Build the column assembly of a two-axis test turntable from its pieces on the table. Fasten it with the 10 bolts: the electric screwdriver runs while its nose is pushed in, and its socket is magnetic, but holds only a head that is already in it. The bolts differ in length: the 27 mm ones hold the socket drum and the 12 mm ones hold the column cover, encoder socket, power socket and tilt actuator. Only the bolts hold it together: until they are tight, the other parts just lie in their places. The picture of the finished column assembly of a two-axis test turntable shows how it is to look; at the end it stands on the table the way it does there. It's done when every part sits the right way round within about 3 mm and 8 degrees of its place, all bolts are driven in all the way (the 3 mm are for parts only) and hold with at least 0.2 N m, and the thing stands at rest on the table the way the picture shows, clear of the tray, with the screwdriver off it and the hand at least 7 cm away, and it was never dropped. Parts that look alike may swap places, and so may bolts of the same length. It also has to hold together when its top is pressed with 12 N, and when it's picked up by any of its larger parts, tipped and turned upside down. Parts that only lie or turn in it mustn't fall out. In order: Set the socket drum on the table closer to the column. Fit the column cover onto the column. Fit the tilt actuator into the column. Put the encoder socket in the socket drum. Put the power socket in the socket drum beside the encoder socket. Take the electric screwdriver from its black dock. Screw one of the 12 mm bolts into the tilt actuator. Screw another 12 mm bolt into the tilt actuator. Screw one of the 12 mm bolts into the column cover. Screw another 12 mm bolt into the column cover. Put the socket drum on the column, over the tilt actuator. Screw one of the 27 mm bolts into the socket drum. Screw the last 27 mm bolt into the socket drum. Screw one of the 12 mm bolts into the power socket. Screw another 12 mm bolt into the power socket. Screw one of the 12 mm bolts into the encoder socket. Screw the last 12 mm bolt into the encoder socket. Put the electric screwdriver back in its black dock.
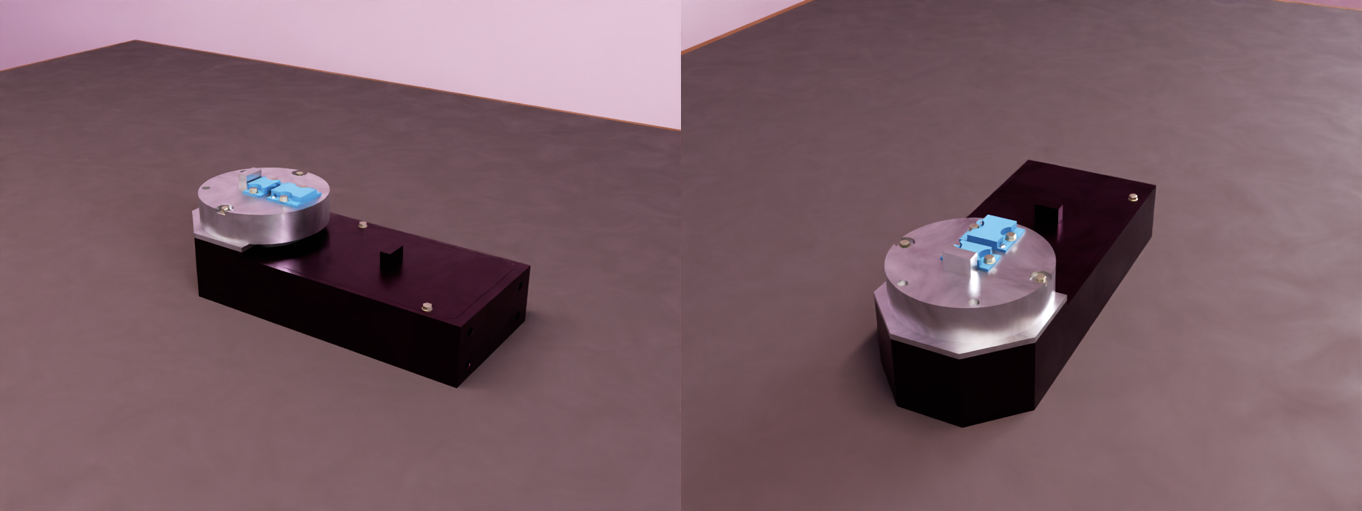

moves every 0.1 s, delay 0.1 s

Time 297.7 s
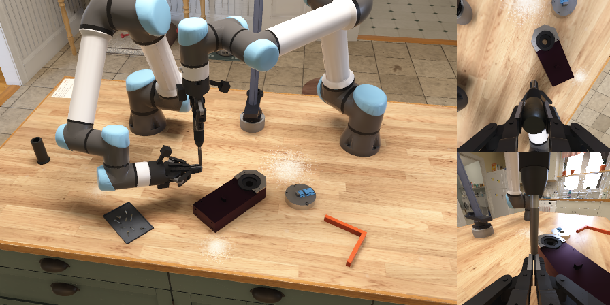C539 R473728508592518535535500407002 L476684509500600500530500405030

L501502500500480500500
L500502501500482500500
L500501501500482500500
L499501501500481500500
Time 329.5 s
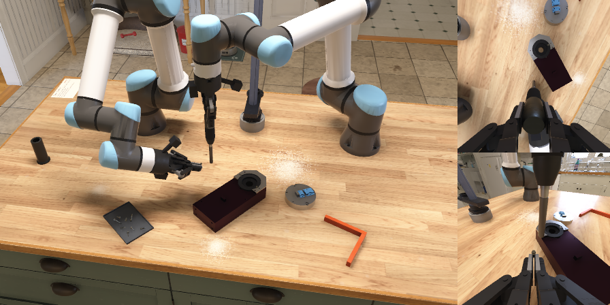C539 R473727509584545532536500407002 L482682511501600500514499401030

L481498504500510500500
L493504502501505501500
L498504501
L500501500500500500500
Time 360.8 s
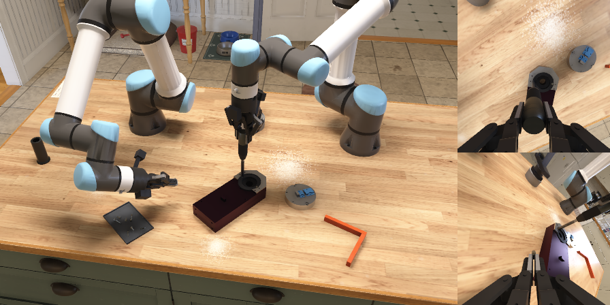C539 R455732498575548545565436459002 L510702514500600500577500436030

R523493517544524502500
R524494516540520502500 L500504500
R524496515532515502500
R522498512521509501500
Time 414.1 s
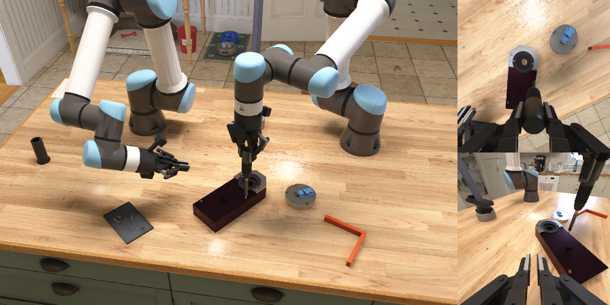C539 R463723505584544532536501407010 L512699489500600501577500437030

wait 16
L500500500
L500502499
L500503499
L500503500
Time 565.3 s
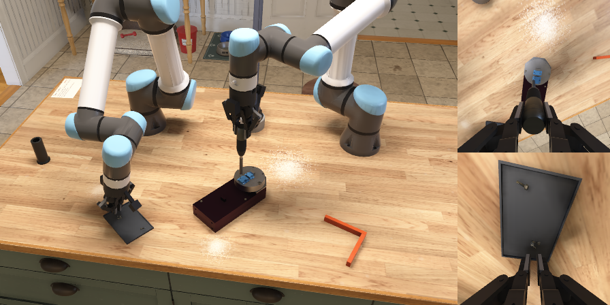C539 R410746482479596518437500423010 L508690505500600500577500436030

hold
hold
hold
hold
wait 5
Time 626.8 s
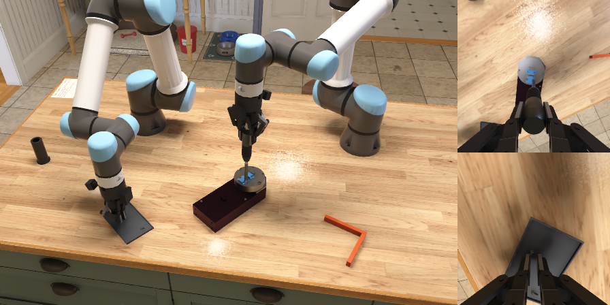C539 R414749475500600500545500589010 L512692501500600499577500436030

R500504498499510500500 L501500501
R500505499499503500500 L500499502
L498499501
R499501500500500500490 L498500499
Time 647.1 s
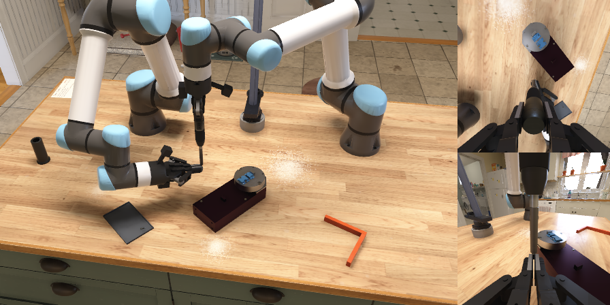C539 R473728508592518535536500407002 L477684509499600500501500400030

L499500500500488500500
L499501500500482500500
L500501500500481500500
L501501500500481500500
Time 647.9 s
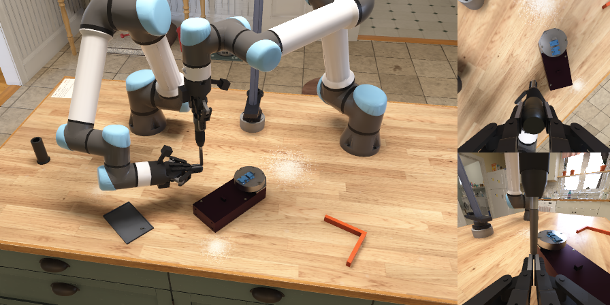C539 R473728509592518535536500407002 L477685509499600500548501412030

L499499501500481499500
L499499500500481499500
L499499499500482500500
L499499499500482500500
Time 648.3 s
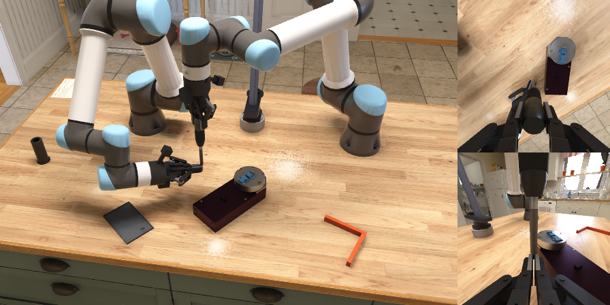C539 R473728509592518535536500407002 L477685510500600500572500430030

L500499500500482500500
L501499500499481501500
L501499500499481501500
L500499500500481500500
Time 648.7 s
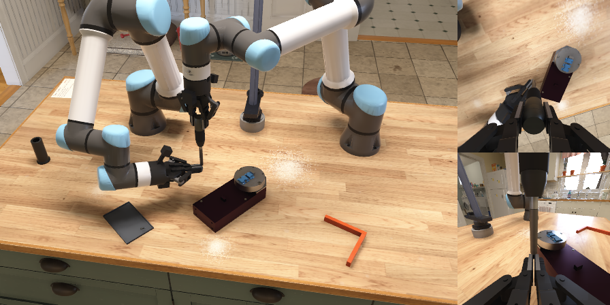C539 R473728508592518535535500407002 L477685510499600499589500454030

L500499500500481500500
L500499501499481500500
L500499501499482500500
L499499500500482500500
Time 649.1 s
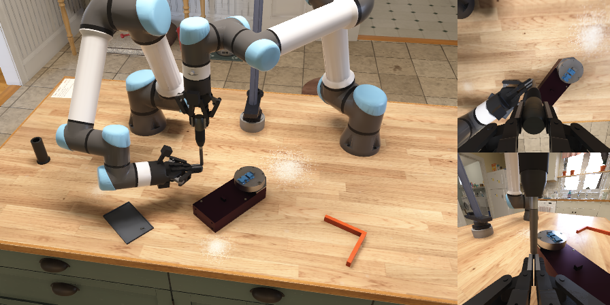C539 R473728508592518535536500407002 L477685510500600499598500481030

L499499500500481500500
L500499500500481500500
L500499500499481501500
L500500500500487501500
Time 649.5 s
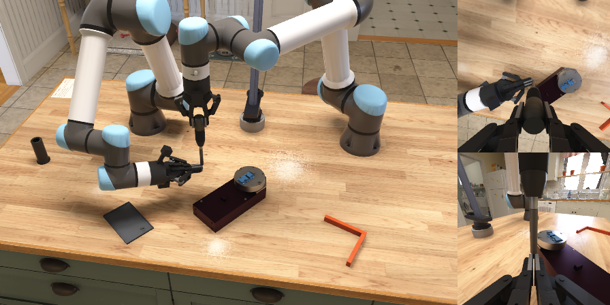C539 R473728508592518535535500406001 L477685510500600500599500510030

L500500500500498500500
hold
L500499500499502501500
R500500500 L500499500500500500500
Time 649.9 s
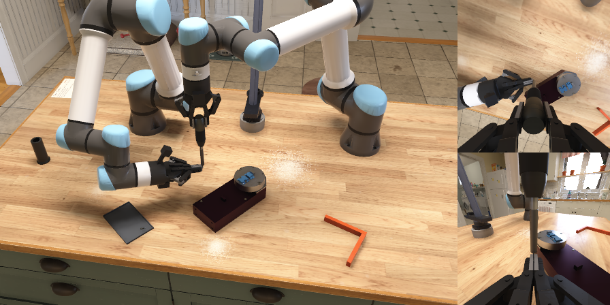C539 R473728508592518535535500406000 L477685510500600499599500516030

hold
hold
hold
hold
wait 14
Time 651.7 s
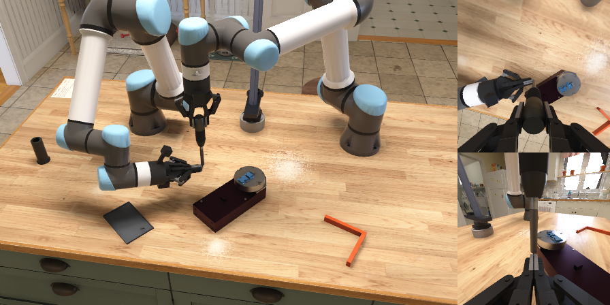C539 R473728508592518535536500407000 L477685510501600500599500516030

hold
hold
hold
hold
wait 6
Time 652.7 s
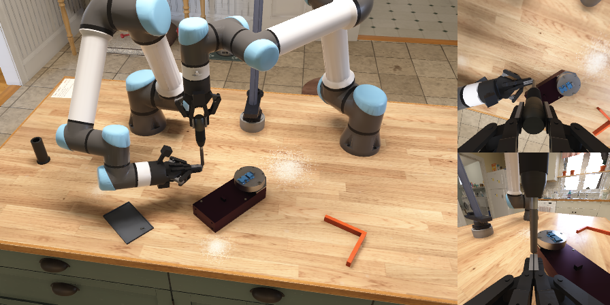C539 R473728508592518535536500407000 L477685510501600500599500516030

hold
hold
hold
hold
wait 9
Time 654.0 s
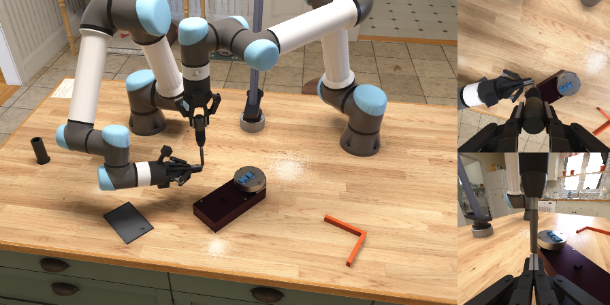C539 R473728508592518535536500407000 L477685510501600500599500516030

hold
hold
hold
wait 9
R500500500500500500514
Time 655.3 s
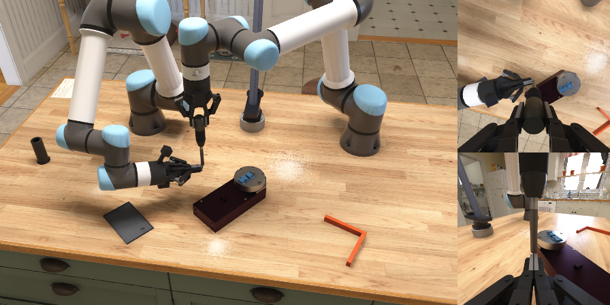C539 R473728508592518535536500407000 L477685510501600500599500516030

R500500500500500500510
hold
hold
R499500499 L500498500
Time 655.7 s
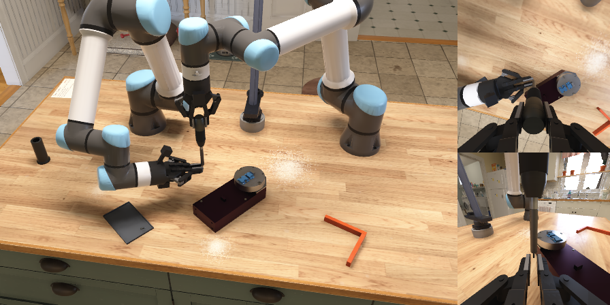C539 R473728508592518535536500407010 L477685510500600500599500516030

R493499497499500500500 L501494500500501500500
R487500494495498499500 L505491500500504500500
R482503489480492498500 L517494500500511500500
R480506484465486497503 L529500500500519500500
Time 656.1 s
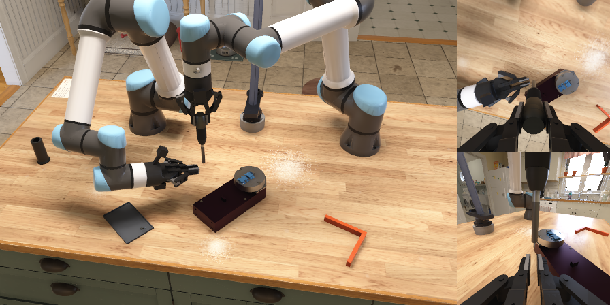C539 R469728506591520536538493408010 L479682510500600500599500511030

R480508480457481496503 L538503500500526500500
R482510479454478495495 L543505501500529500500
R482511478453476495500 L547505501500530500500
R482510479456475495500 L545505502500529499500
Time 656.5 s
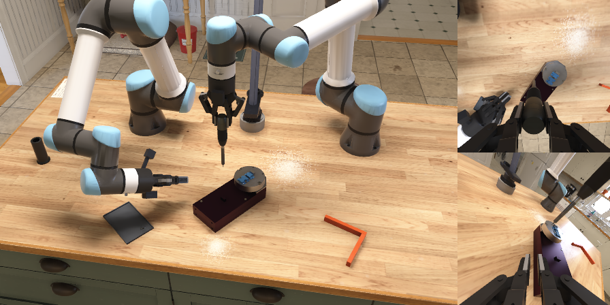C539 R460732498582540542557438447007 L496685510499600500596501471030

R482510480457472496500 L540506502500526499500
R481510480457470497500 L532507501500522499500
R481510479458469497500 L519508501500513499500
R481510480460468498500 L508509501500505499500
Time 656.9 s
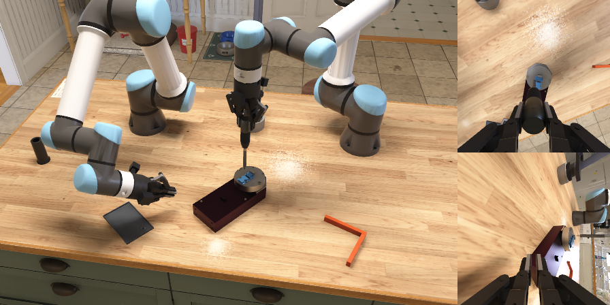C539 R452737488567562541559422522008 L512688511499600500579501438030

R480509480462466500500
R479509480463465501500
R479510480465464503500
R479511479466462505500 L500500500
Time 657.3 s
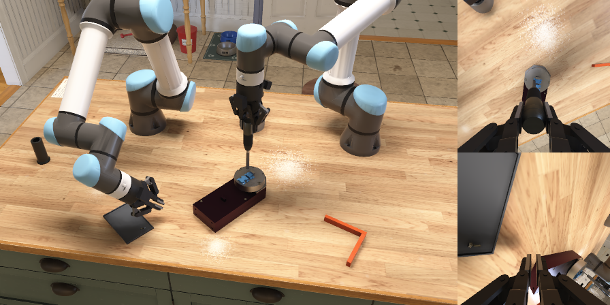C539 R443741479550582530528452583008 L513690511500600500577500437030

R480510478469462506500
R482509479473465507500
R487507486480474506500
R493504492488484505500
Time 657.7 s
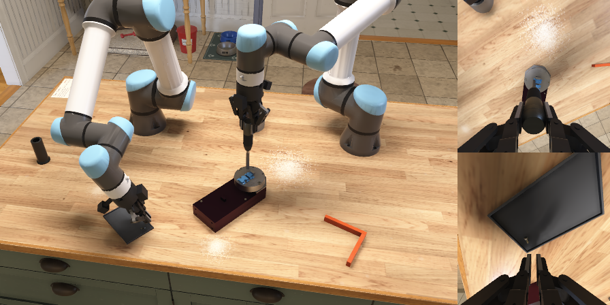C539 R434745470531594514479493597008 L513690511500600500577500437030

R497501497494493503500
hold
R500500500
R501500500500500500500
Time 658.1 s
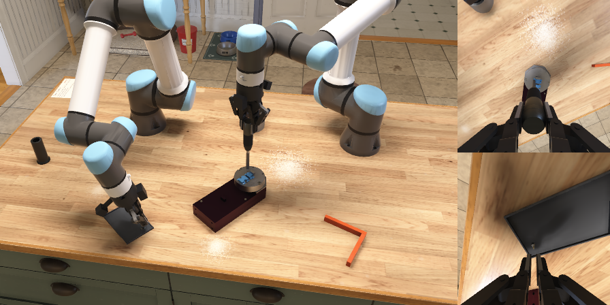C539 R433745469526596509469500595008 L513690511500600500577500437030

hold
hold
hold
hold
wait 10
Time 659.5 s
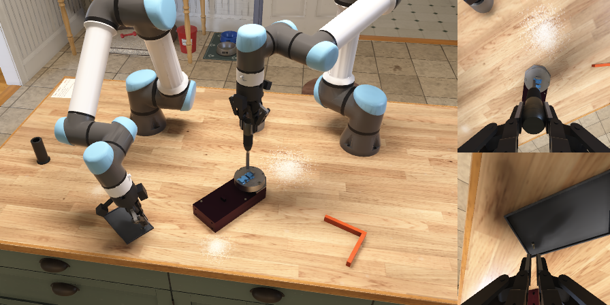C539 R433745469526596509469500595008 L513690511500600500577500437030

hold
hold
hold
hold
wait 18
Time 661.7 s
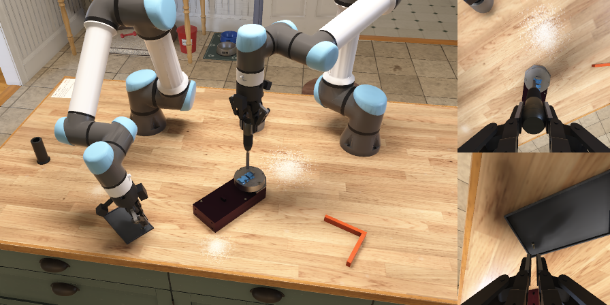C539 R433745469526596509469500595008 L513690511500600500577500437030

hold
hold
hold
hold
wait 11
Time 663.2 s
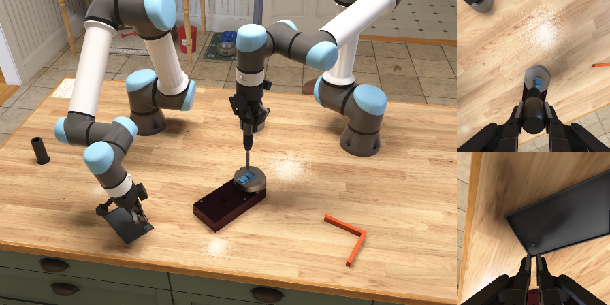C539 R433745469526596509469500595008 L513690511500600500577500437030

hold
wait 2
R500502500500499500500 L500500499
R499506501500496500500 L499503498
R499509501500494500500 L499504498
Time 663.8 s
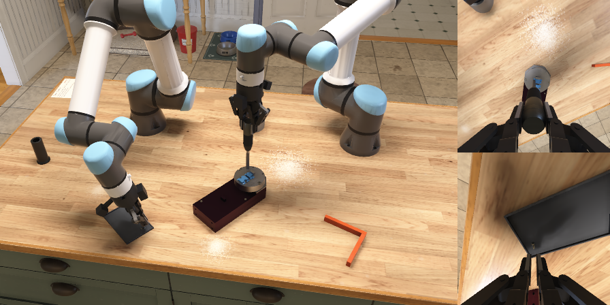C539 R433746469526596509469500595008 L513690511500600500577500437030

R500509501500494500500 L500503498
R500508500500496500500 L500501499
R500506500 L500501499
R500504500 L500501500
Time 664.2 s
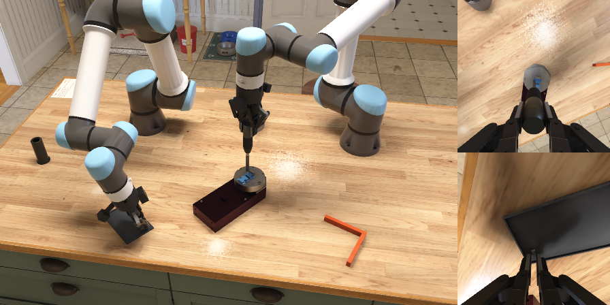C539 R433750469526596511461500592008 L513692510500600500578500437030

R500502500
R499501500500500500495 L499500500
hold
R500501500500500500493 L500500499
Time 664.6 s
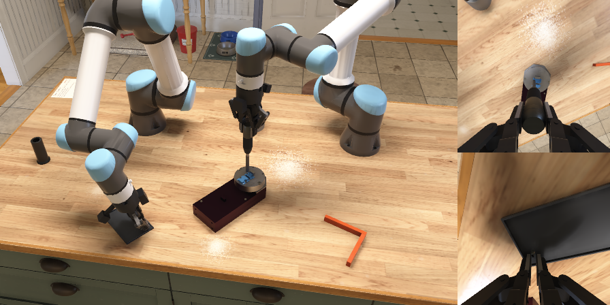C539 R433750469526596511461500592007 L513692510500600500577500437030

L501500499
hold
L501501501
R500499500 L501501502
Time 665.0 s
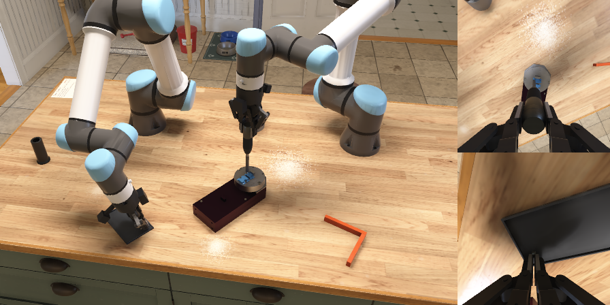C539 R433750469526596511461500592002 L513692510500600500577500437030

R501494500 L499501502
R501490500 L498501500
R500488500 L499501498
R499490500 L501501498
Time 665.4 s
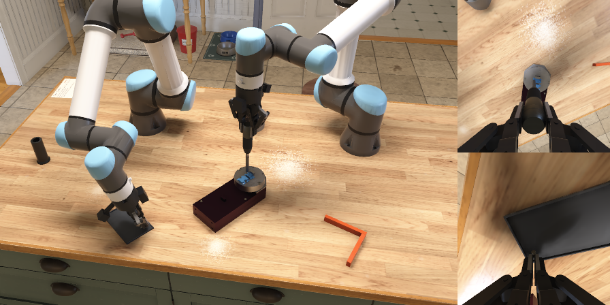C539 R433748469526596511461500592002 L513692510500600499577499437030

R499494499 L502502499
R500499500 L503502500
L501502500
hold
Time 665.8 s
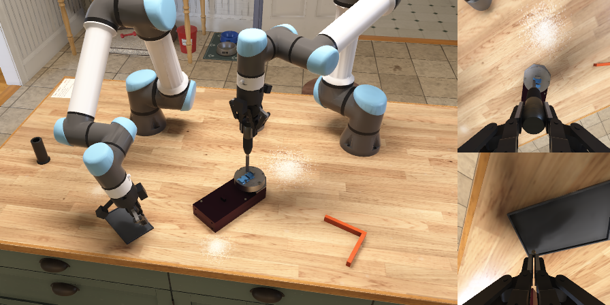C539 R433745469526596511461500592002 L513692510499600500577501437030

L499502500
hold
hold
hold
